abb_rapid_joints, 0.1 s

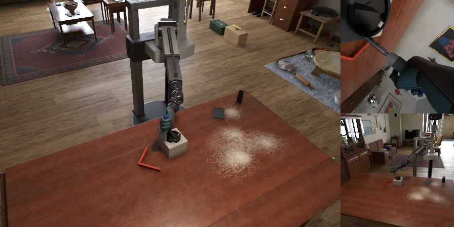R joints 22 79 187 -81 -28 -5, 765 -436 985, 3 -99 -16, 98 6 -18, 0, tips 35 65 103, 19 34 78, 5 29 74, -8 26 68, -21 28 65. Torso joints 678. Base. Camera 1615 -844 1919, -65 38 -66, 47 88 3
MoveAbsJ [22.2,79.0,187.5,-81.1,-28.3,-5.4], vmax, fine, tool0;
g_MoveTo 0.0;
Set_thumb [35.2,65.2,102.6];
Set_index [19.1,34.1,78.0];
Set_middle [5.3,29.1,74.2];
Set_ring [-8.2,25.8,68.4];
Set_little [-21.2,28.2,65.1];
Set_torso [678.1];
Set_base [0.0,0.0,0.0];

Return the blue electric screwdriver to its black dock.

MoveAbsJ [22.0,78.4,189.1,-85.9,-29.1,-2.3], vmax, fine, tool0;
Set_thumb [34.0,67.4,100.6];
Set_index [19.2,33.2,76.2];
Set_middle [5.2,28.9,74.4];
Set_ring [-8.0,25.9,67.4];
Set_little [-17.2,29.2,50.1];
Set_torso [677.2];
Set_base [-0.1,0.0,0.0];
